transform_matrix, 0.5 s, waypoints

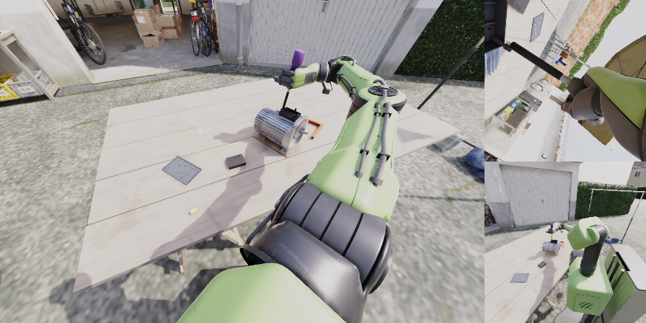R 440 -652 296, 100 -2 -9, 1 100 -6, 0, tips 19 61 119, 15 66 125, 6 41 74, -9 35 65. Base. Head -48 50. Camera 102 -58 567, 43 -48 -77, -74 -67 0
matrix: -0.092 0.011 0.996 0.440 -0.062 0.998 -0.017 -0.652 -0.994 -0.063 -0.091 0.296; gripper: 0.000; thumb: 0.019 0.061 0.119; index: 0.015 0.066 0.125; middle: 0.006 0.041 0.074; ring: -0.009 0.035 0.065
base: 0.000 0.000 0.000
head: -0.838 0.871

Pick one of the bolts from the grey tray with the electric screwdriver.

matrix: -0.085 0.020 0.996 0.441 -0.043 0.999 -0.024 -0.651 -0.995 -0.045 -0.084 0.281; thumb: 0.020 0.079 0.107; index: 0.021 0.033 0.110; middle: 0.006 0.042 0.072; ring: -0.009 0.037 0.060
head: -0.836 0.872
